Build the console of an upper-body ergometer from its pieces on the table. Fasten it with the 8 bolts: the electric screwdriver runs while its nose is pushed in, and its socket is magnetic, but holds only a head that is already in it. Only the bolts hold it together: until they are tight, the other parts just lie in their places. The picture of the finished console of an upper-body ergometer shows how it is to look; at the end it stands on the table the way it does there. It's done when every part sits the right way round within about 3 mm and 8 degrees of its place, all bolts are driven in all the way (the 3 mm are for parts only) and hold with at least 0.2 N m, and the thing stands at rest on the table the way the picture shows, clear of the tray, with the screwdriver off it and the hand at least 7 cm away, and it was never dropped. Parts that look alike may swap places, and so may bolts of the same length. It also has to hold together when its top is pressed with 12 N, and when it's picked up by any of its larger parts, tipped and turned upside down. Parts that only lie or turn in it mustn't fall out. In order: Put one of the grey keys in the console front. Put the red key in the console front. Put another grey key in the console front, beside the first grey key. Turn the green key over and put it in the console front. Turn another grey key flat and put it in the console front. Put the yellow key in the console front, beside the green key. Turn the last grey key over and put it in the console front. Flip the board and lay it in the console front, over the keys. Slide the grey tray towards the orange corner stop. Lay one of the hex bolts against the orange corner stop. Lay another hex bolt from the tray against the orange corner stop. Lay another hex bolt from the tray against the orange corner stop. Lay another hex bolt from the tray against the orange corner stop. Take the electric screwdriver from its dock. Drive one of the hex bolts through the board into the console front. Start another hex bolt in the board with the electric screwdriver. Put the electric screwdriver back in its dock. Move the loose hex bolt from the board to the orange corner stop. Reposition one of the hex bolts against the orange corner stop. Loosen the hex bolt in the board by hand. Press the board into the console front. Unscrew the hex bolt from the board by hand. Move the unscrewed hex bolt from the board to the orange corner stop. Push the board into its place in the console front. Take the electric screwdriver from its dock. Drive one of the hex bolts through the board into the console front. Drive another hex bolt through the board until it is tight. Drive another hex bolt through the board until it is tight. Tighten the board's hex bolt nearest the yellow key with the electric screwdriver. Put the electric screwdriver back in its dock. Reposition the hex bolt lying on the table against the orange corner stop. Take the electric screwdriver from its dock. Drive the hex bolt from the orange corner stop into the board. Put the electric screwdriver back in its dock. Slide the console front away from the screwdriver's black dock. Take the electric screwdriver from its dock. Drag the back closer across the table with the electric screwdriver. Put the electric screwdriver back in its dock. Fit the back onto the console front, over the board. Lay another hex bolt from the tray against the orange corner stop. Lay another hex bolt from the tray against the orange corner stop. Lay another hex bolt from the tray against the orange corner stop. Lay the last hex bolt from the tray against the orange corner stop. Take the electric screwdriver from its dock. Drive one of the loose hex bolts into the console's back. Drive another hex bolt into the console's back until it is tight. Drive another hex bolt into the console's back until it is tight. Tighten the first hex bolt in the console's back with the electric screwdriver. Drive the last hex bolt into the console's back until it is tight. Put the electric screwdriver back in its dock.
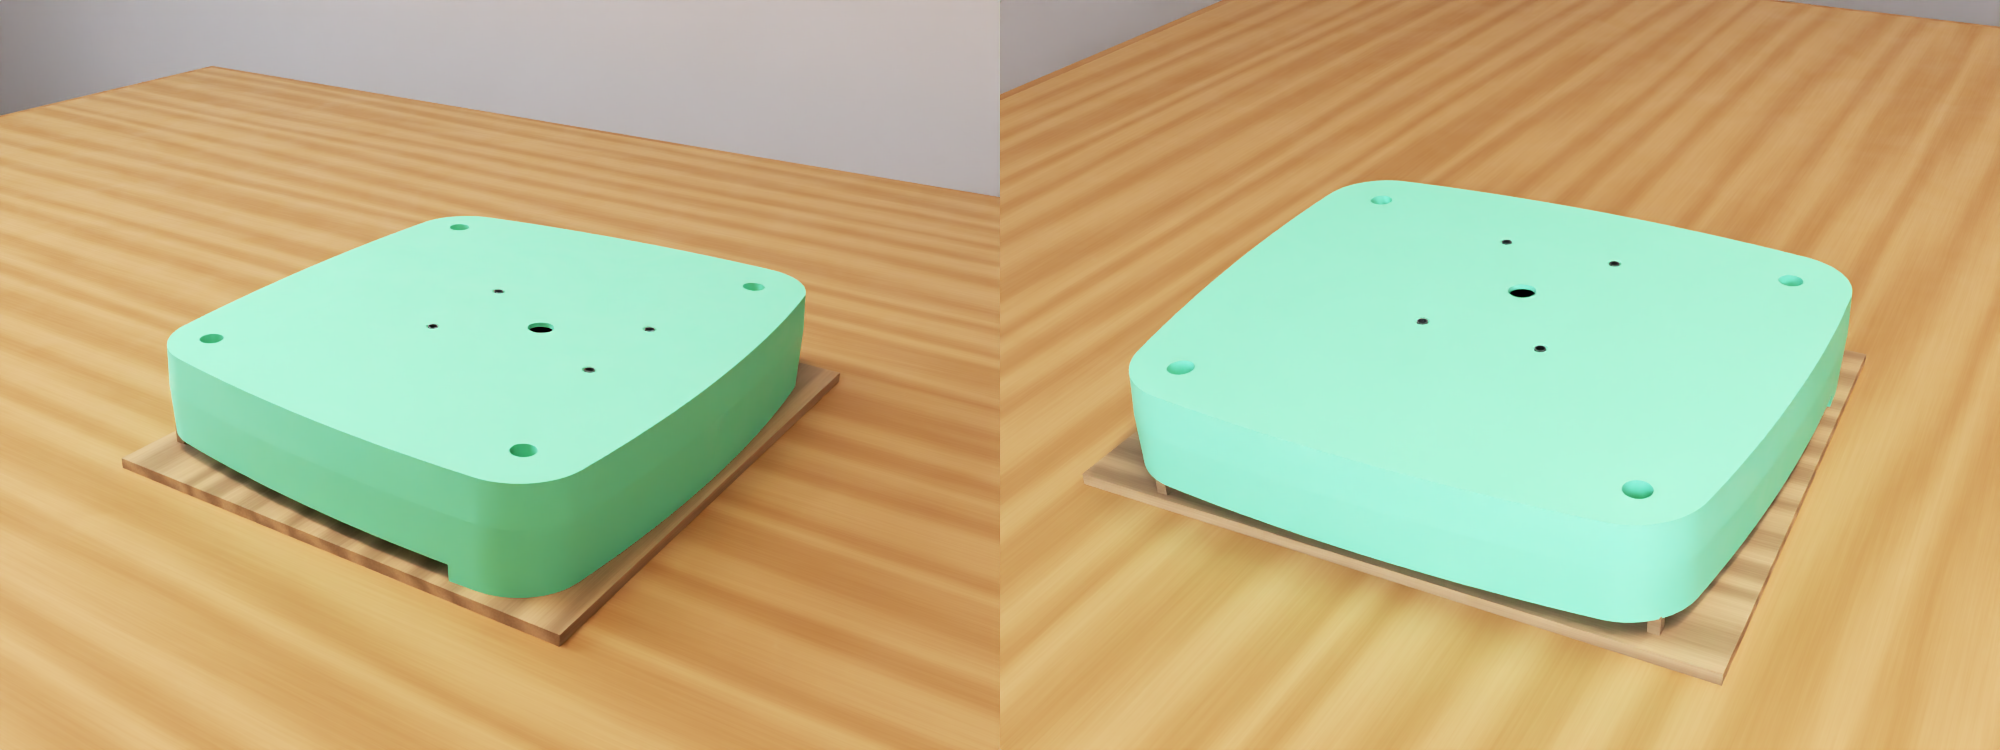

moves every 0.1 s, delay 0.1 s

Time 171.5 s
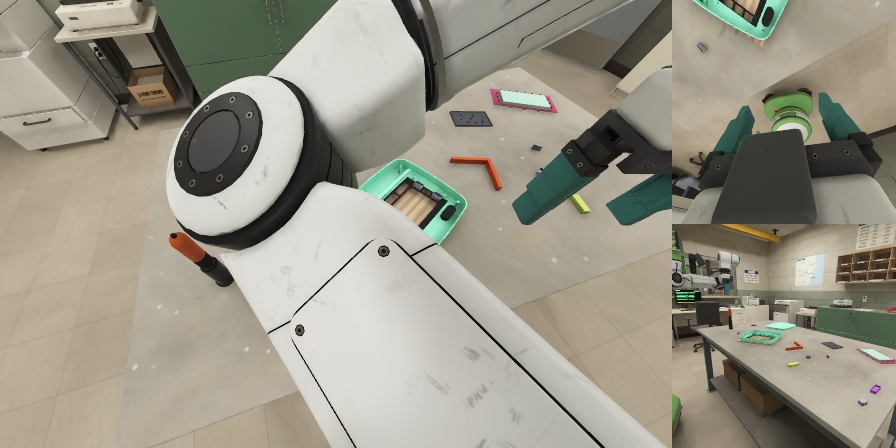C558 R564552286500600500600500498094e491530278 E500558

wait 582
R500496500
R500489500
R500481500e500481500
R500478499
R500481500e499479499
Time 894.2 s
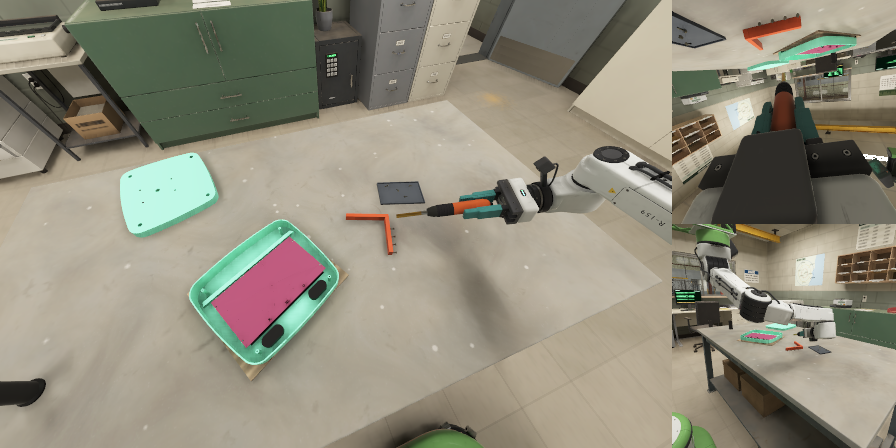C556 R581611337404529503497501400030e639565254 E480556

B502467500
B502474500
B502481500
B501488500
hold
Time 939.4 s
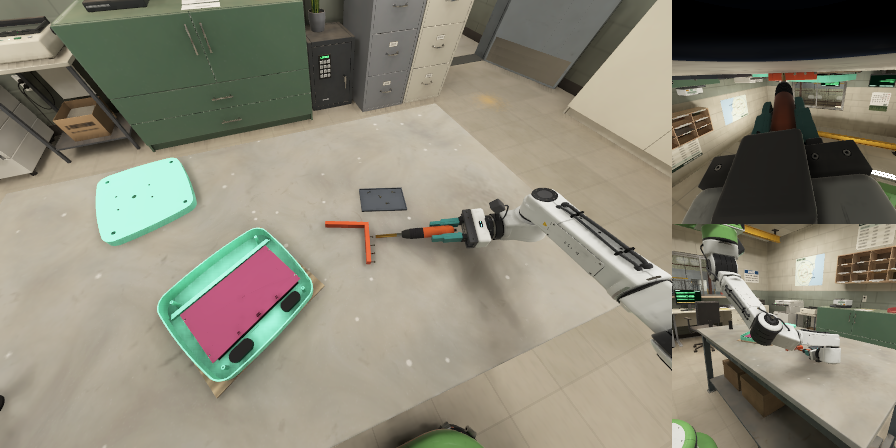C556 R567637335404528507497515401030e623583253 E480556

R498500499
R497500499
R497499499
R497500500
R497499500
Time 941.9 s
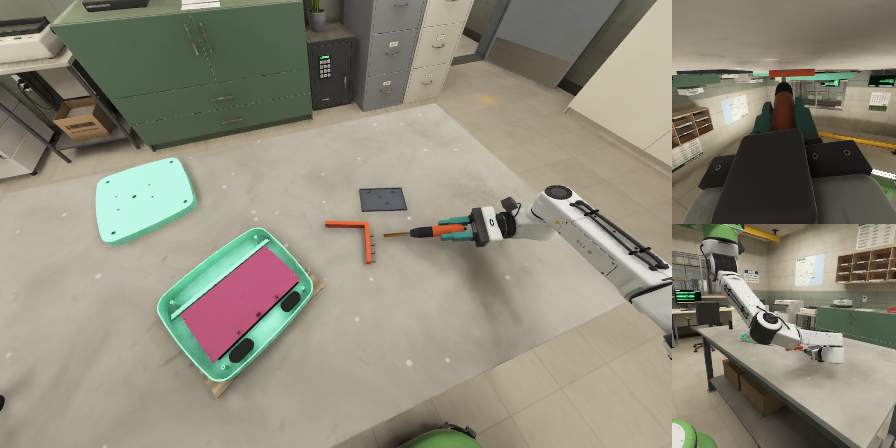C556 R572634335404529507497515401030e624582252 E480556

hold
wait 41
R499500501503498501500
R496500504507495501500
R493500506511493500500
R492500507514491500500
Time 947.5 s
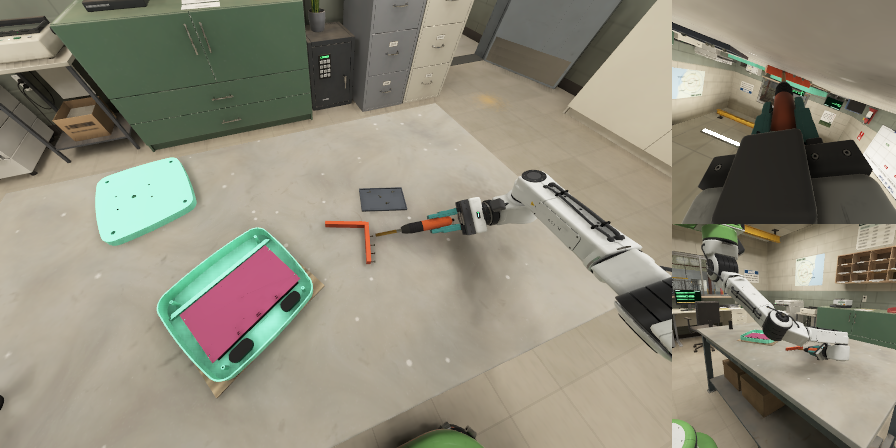C556 R566635340404528494520550416030e617582266 E480556

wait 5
R500500500
hold
R500501500
R500501500
R500502500
R500501500
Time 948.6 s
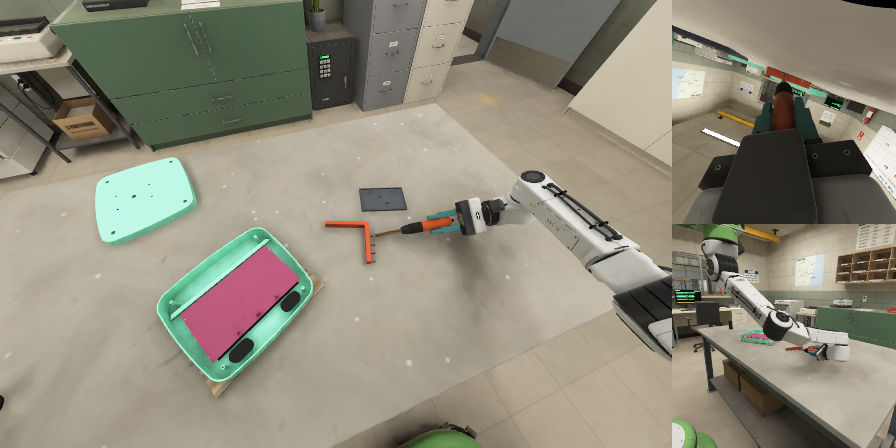C556 R566636341404528494520550416030e616582267 E480556

R500501500
R500502500
R500499500
hold
hold
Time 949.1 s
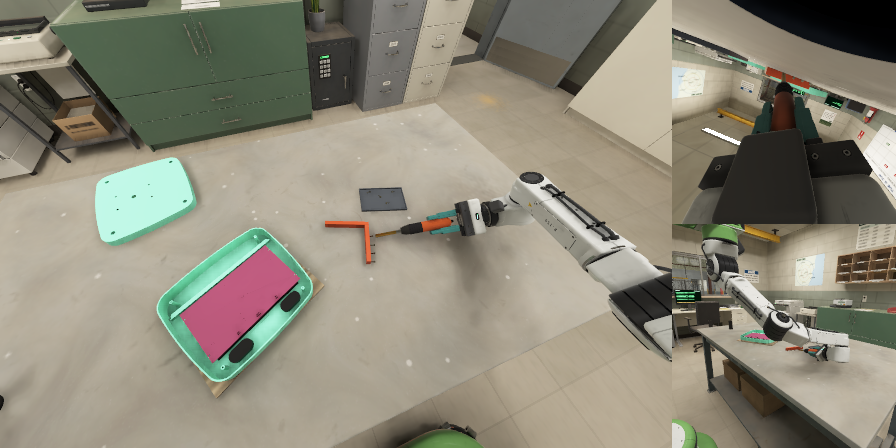C556 R566636341404528494520550416030e615582267 E480556

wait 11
R499500500
R498500500
R497500500
R497500500
R497500500
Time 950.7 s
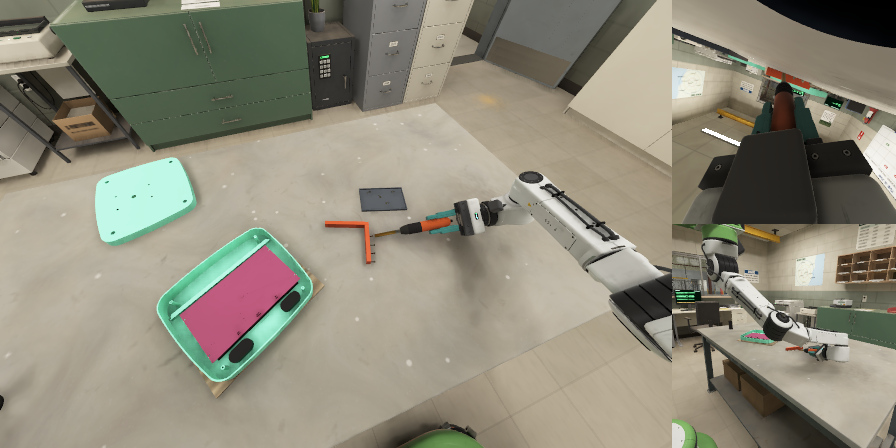C556 R566636341404528494520550416030e615583267 E480556

R497500500500500499500
R497499499
R497499499
R497500499
hold
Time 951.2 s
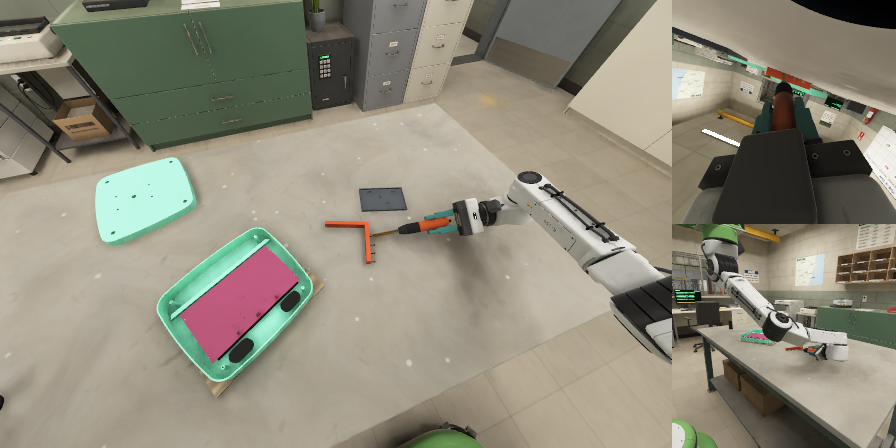C556 R565636341404528494520550415030e616583266 E480556

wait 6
R499500500
R503499500
R509498500
R515496501
R517495501
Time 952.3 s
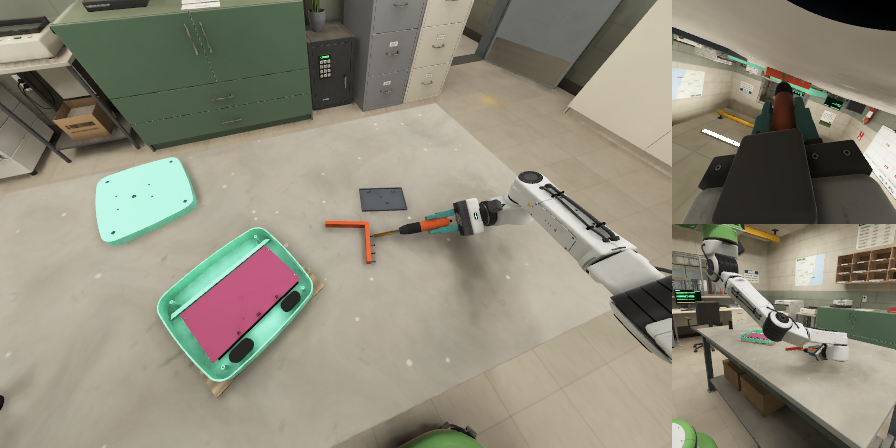C556 R567636341404529494520550416030e616582267 E480556

R516494501
R511495500
R505497500
hold
hold
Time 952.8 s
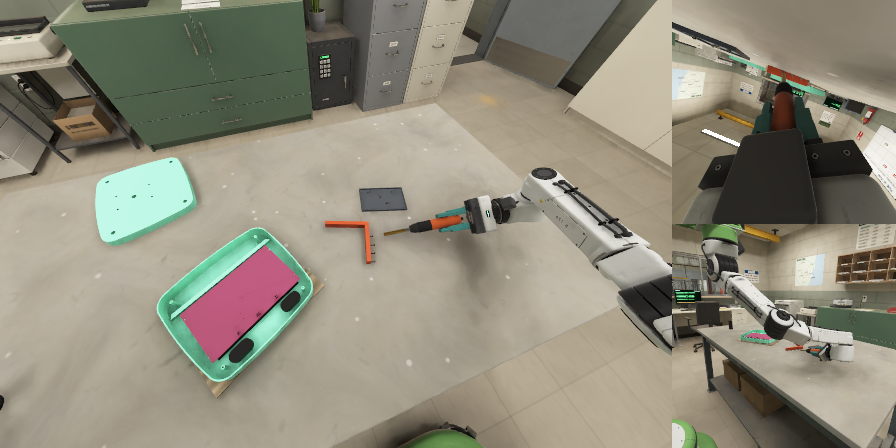C556 R572634341405529494520550416030e617581267 E480556

hold
hold
R500499500500500501500
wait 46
R498499499495502500500
R496499499488504500500
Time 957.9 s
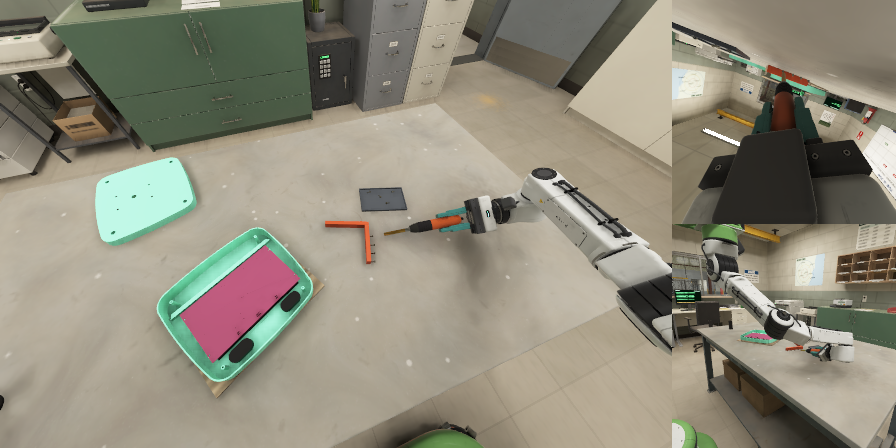C556 R572634341404529494520549415030e617581267 E480556

R494499499479507500500e504496500
R492500499473508499500
R491500498470509498500
R490500499470509498500
R492500499475508499500
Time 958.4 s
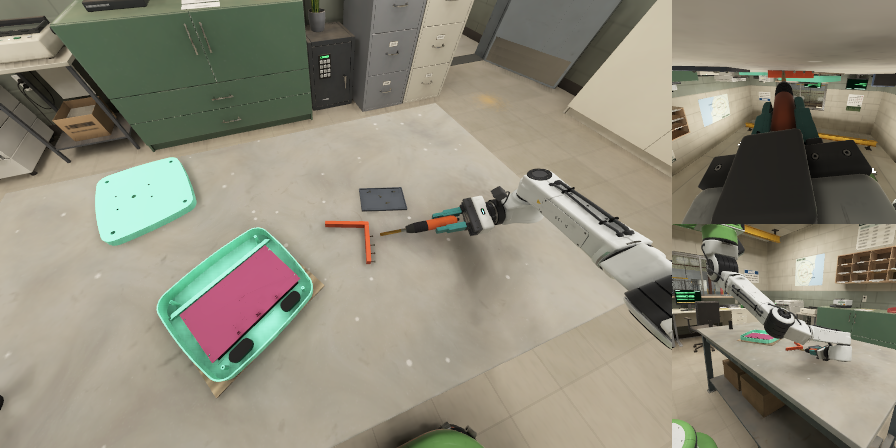C556 R568635340404529495508508401030e619579267 E480556

R495500499482506500500
R498500499490504500500
hold
R500499500
hold
